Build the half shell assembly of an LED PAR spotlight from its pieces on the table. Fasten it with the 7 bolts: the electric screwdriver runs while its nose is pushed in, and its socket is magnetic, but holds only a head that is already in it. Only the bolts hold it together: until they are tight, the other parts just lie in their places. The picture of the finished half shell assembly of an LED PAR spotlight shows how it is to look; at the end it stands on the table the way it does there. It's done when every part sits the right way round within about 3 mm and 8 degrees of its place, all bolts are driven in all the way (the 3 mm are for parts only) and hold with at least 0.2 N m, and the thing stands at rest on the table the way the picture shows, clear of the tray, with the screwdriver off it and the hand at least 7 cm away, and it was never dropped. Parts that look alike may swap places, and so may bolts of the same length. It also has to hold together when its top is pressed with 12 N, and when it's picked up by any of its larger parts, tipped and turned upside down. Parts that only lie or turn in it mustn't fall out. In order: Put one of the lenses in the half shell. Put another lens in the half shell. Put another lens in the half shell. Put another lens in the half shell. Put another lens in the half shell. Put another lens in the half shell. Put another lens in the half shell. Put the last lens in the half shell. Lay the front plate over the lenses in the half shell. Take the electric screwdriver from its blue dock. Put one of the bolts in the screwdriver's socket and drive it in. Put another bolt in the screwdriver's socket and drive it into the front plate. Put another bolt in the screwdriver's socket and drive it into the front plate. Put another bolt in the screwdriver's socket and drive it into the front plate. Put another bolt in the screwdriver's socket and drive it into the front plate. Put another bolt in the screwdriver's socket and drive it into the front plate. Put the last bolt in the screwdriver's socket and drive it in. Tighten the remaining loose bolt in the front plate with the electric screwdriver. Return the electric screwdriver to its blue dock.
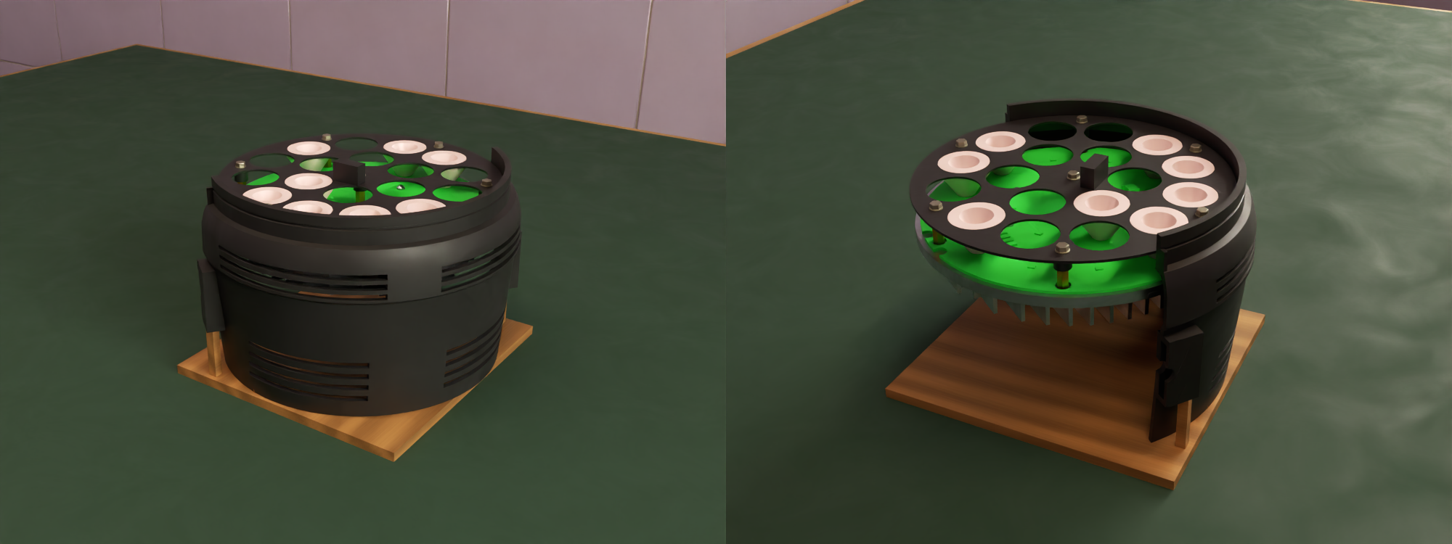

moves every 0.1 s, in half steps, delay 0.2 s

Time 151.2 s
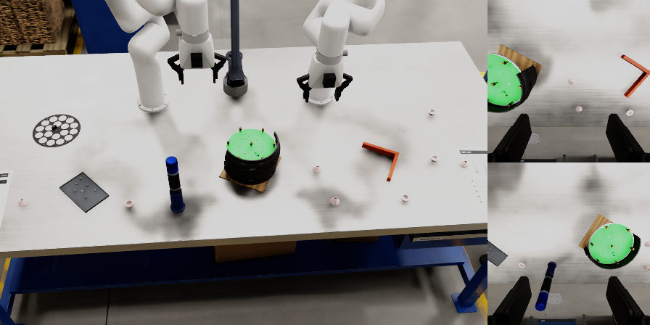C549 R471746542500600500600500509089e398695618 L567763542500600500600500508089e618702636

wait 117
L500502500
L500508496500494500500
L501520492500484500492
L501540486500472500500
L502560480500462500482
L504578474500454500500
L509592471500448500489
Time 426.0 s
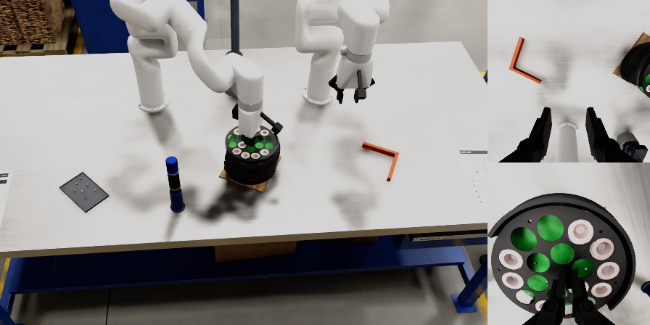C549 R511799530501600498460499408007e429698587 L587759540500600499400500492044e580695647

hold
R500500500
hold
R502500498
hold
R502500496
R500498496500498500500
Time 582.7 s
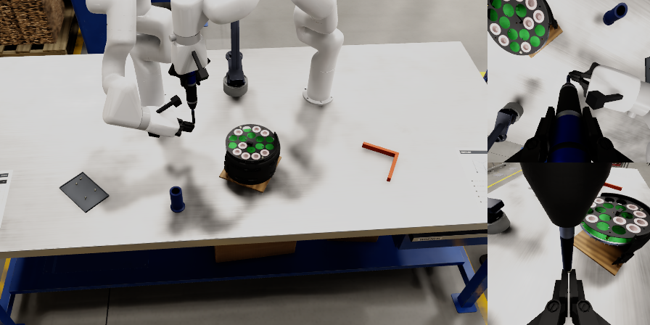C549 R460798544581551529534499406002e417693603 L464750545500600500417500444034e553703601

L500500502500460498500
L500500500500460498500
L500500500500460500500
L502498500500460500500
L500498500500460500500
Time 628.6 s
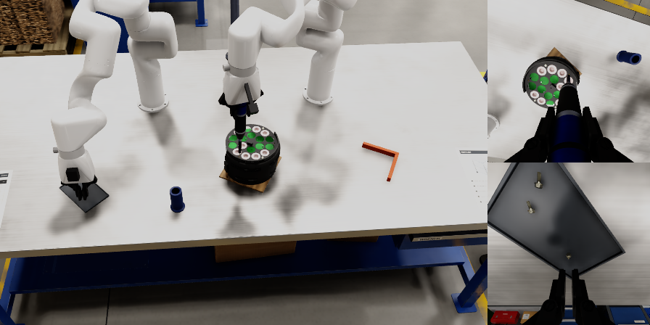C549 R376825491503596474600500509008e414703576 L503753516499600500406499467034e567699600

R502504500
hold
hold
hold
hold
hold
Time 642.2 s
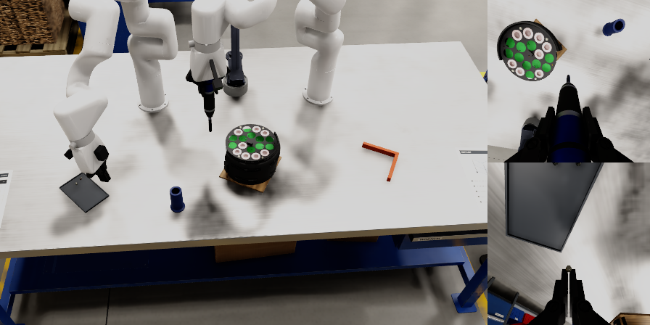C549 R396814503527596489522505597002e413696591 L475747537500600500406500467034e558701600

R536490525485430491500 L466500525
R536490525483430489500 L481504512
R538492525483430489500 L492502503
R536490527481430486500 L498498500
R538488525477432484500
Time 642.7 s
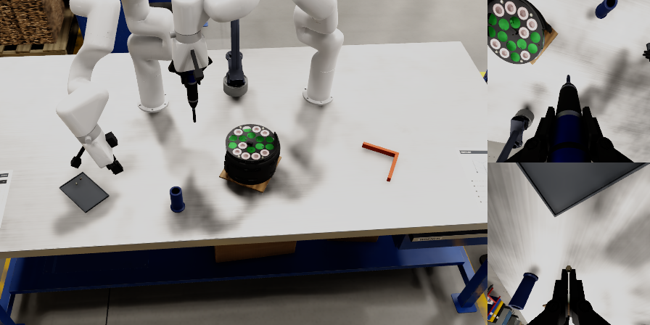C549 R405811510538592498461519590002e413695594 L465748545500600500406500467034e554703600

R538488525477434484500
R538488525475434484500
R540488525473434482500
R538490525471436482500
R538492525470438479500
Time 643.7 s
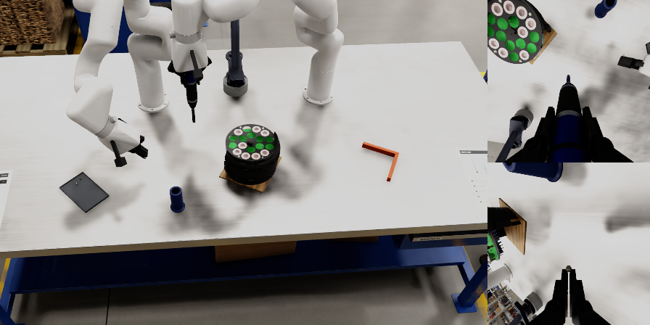C549 R425806523560579512422561486002e414694599 L464748545499600500406499467034e554703600

R538490525464444473500 L500498500
R538490525462446473500
R540490525458446472500
R538488523458450472500
R540488523456452470500
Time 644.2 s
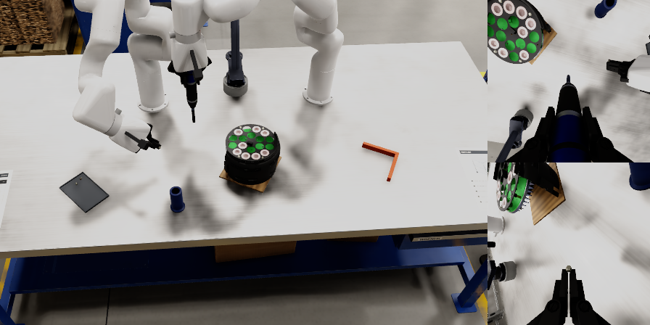C549 R435803530569570519458560432002e414694599 L464748545499600500406499467034e554703600

R538488525457454468500
R538488525455454468500
R538488527455456468500
R538490527456460470500
R540492523462466473500
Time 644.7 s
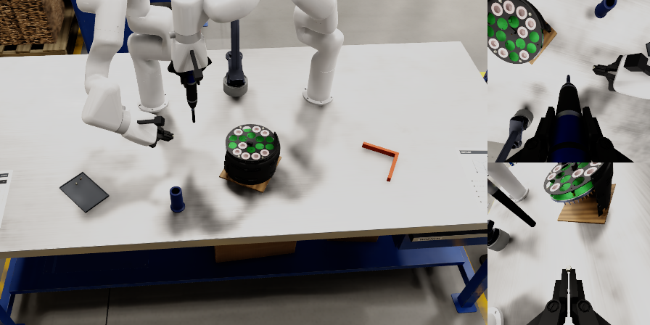C549 R445800536577559525507530405002e414693600 L464748545499600500406499467034e554703600

R546494522470474479500
R546498522481484486500
R543498518491492493500
R533498513496498496500
R521500508
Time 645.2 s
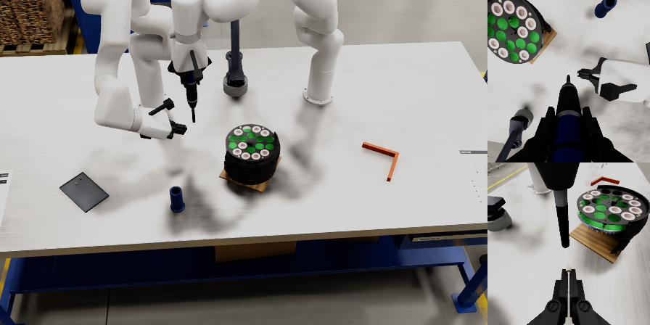C549 R456798542581552529533500406002e416693602 L464748545499600500406499467034e554703600

R512500505
hold
hold
hold
hold
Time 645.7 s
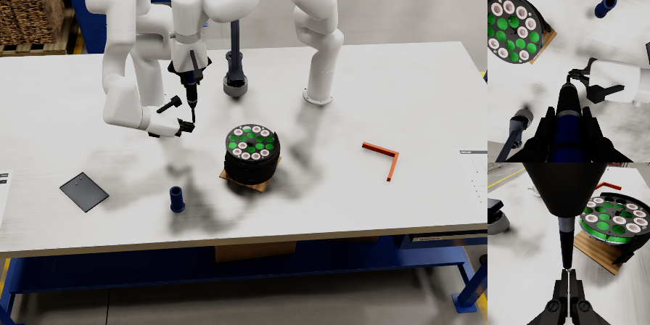C549 R460798544581551528533499406002e416693603 L464748545499600500406499467034e554703600

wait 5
L500498500
L500500498
L500502498
L500504498
L498504498
L498502500
L500502500
R500498500 L500498500
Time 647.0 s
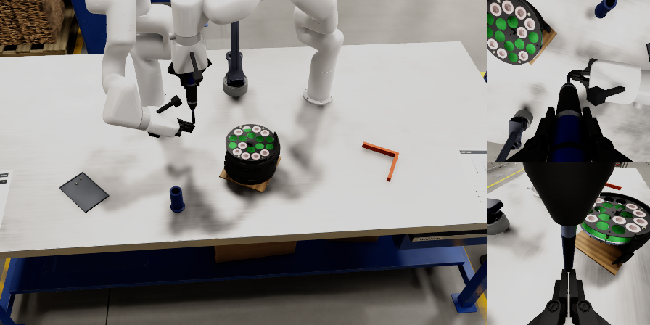C549 R460798544581551528533499406002e416693603 L464750545499600500406500467034e554703600

hold
hold
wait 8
L500498500500494500500
L500498500500486500500
L500498500500476500500
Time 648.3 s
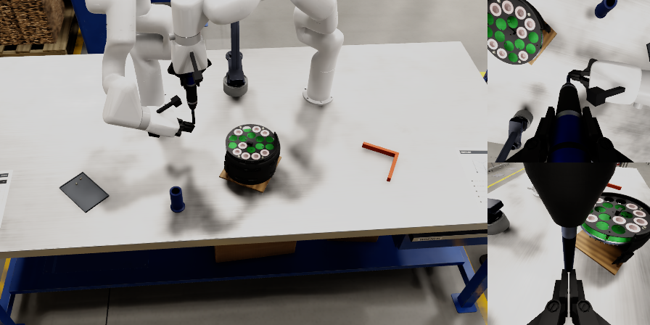C549 R460798544581551528533499406002e416693603 L464750545499600500406500467034e554703600

L500498500500466500500
L500498502500460500500
L500498502500460500500
L500498500500460500500
L500496500500460500500
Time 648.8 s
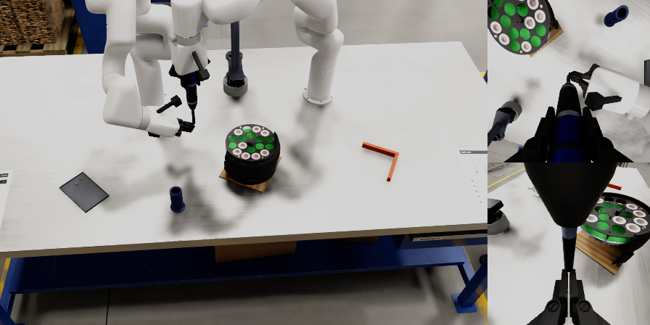C549 R460798544581551528533499406002e416693603 L464750545500600500418500442034e553703600

L500496500500460500500
L500498502500460500500
L500498500500460500500
L500500500500460500500
L500500502500462500500
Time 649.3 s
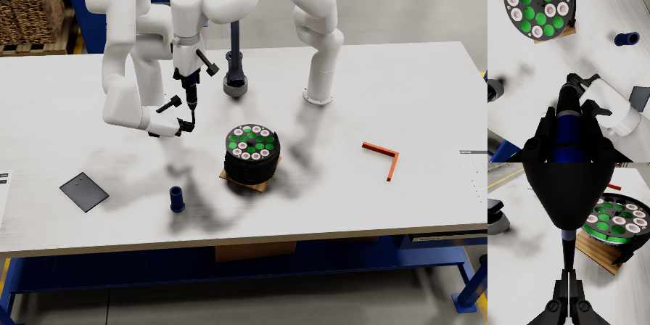C549 R460798544581551528533499406002e416693603 L464750545500600500445500417034e553703601

R500500500 L500500500500460500500
L500500500502460500500
L500502500500460500500
L500502500500466500500
L500500500500474500500
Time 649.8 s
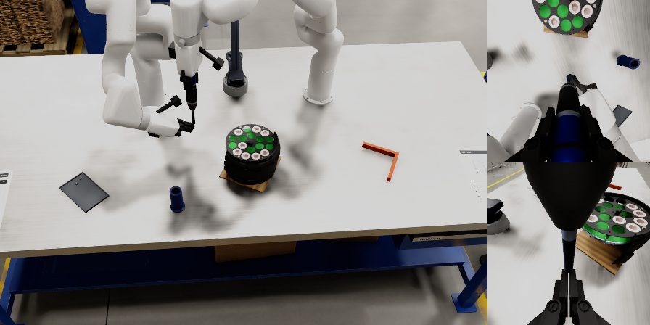C549 R460798544581551528533499406002e416693603 L464750545500600500478500402034e553703602

hold
L500500500500500502500
L500500500
L500500500500504500500
hold
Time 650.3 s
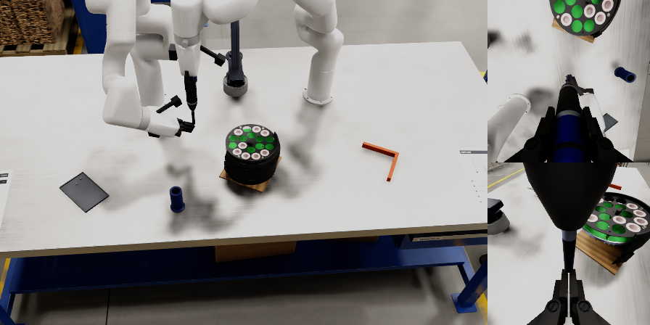C549 R460798544581551528533499406002e416693603 L464750545500600500492500400034e553703602

hold
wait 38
R500500500500500500503
hold
R498500500
R492500497
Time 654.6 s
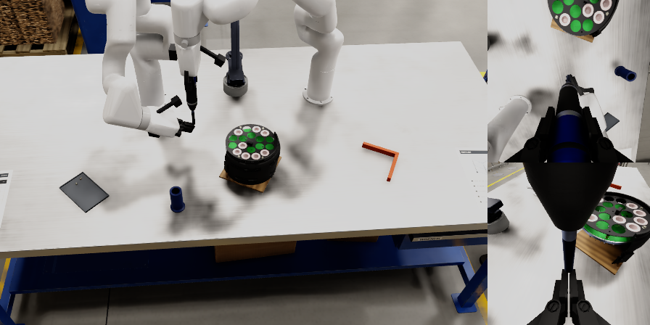C549 R460798544581551528533499406005e416693603 L464750545500600500490500400034e552703602

R482500495
R467502489502502502500
R451504482505506508500 L500494500
R432508474511512517500 L502494500
R420512469514518525500 L508494499500504500500
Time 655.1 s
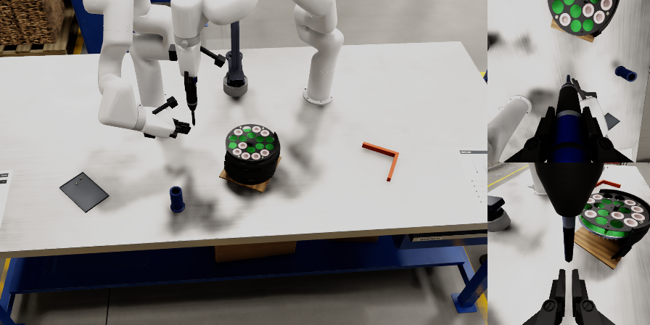C549 R454799542580553527531502405008e415693602 L464751545500600500490500400034e552703602

R409518464517526534500 L522494496500510500500
R405520460519532538500 L539496491500518500500
R405524462519538540500 L559494489500528502500
R405524462517540540505 L577494486500536502500
R403524462517542540500 L592496482500542500500
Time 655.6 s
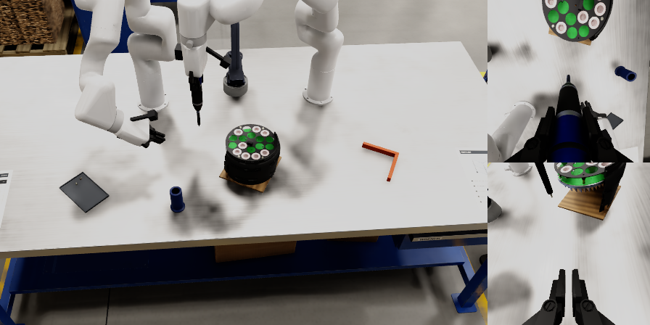C549 R431803533569570518504522402008e413693601 L472750544500600500478500403034e558700605

R403524462515544539500 L594498480500546500500
R405524466511546537500 L594502480500548498500
R405522462507548535497 L594498478500546500500
R399524459505552535500 L598498478500548500500
R401526458503552532500 L600498476500548500500
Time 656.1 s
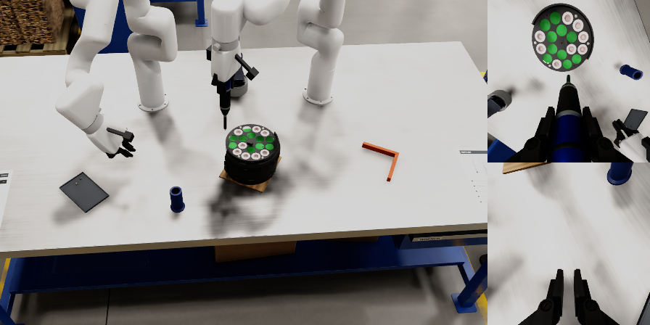C549 R405809523547588505457527414013e412694600 L496750539500600500440500420034e570694615

R399526457499554530500 L600498478500548500500
R401526460498552528500 L598500478500546500500
R403526460496552528500 L594500482500544500500
R413526465494548524500 L578502484500538500500
R426530472492542519504 L557506491500530500500
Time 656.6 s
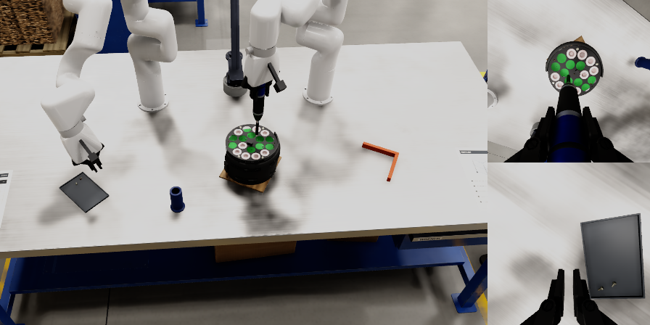C549 R379816512521597489418512444011e409696593 L522751533499600500413499451034e578692624

R440534477491532515500 L545508490498520500500
R465534485493520509500 L525506494498512500500
R479530492496512506500 L508504499
R492522495498506502496 L502502500
R498514500
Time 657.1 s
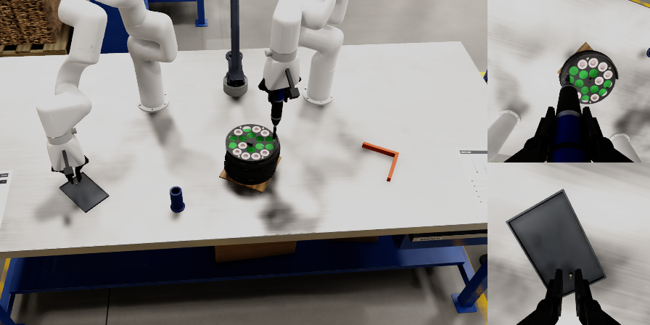C549 R366824507507598481406500467015e407699584 L532753531499600500406499467034e580692626

hold
hold
hold
R500500500
hold
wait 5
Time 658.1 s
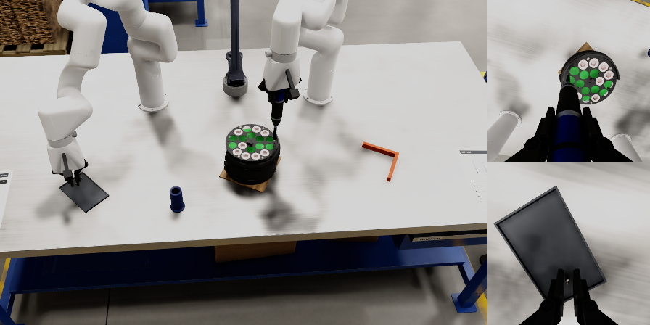C549 R365825507507598480405500468011e407700583 L532753531499600499406499467034e580692627

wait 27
L500500498
L500504500
L502508500
L502508502
L502508500
L500508500
L500506500
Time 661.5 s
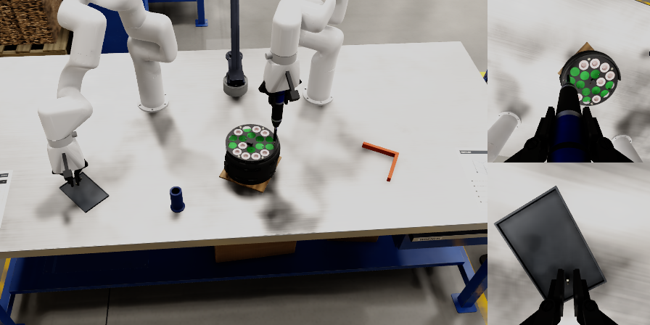C549 R365825507507598480405500468011e407700583 L532755531499600499406499467034e580692627

L500506500
L500498500
hold
hold
hold
hold
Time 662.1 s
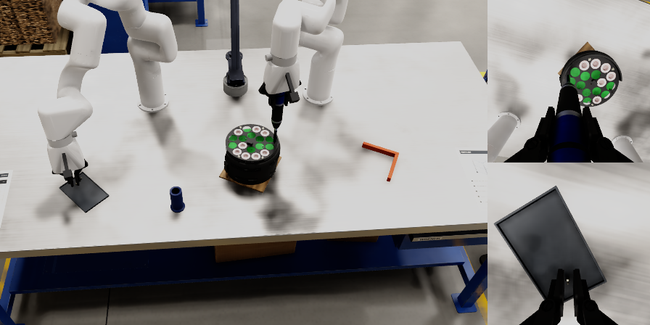C549 R365825507507598480405500468011e407700583 L532756531499600500406499467034e580692627

hold
hold
hold
hold
hold
hold
L500498500
L500500500
hold
L500502500
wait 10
L500500500
L500498498
hold
L502494498
L502494500
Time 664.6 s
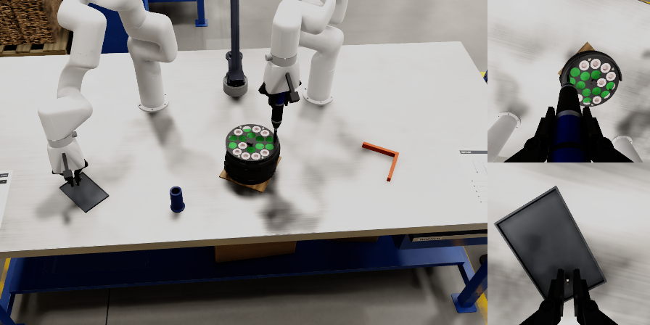C549 R365825507507598480405500468011e407700583 L532757531499600500406499467034e580692626

L502496502
L500500502
L498498502
L496500500
L496500500
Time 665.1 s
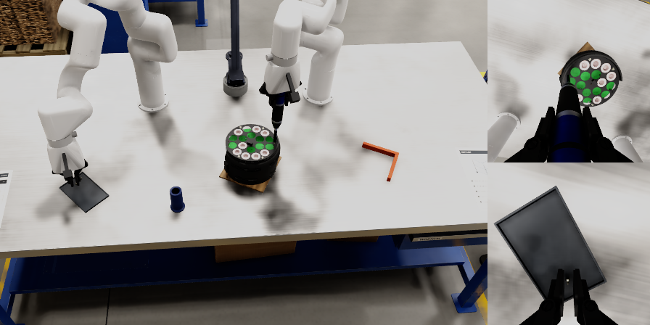C549 R365825507507598480405500468011e407700583 L532756532499600499406499467034e581692627

hold
L498498498
L500500496
hold
L502500498
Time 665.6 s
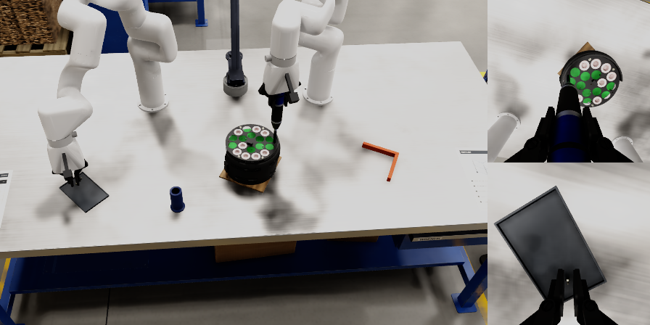C549 R365825507507598480405500468011e407700583 L532757531500600500406500467034e580692626

L500500502
hold
hold
L500500500
hold
